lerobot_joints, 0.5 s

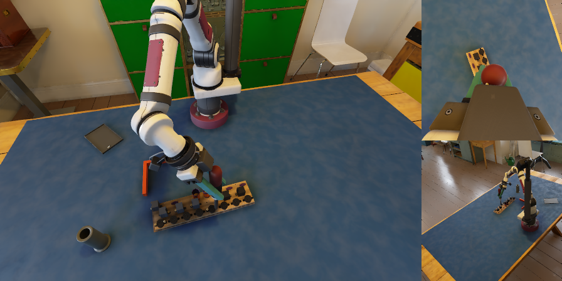R joints 22 34 97 19 67 -133, 435 -45 156, 17 47 -86, 94 -34 0, 30. Camera 654 -95 614, -63 9 -77, 18 98 -3
{"j1.pos": 22.2, "j2.pos": 33.5, "j3.pos": 96.7, "j4.pos": 18.5, "j5.pos": 66.8, "j6.pos": -132.8, "grip.pos": 38}

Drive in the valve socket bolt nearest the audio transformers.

{"j1.pos": 22.3, "j2.pos": 33.9, "j3.pos": 96.7, "j4.pos": 19.0, "j5.pos": 66.6, "j6.pos": -133.3, "grip.pos": 0}
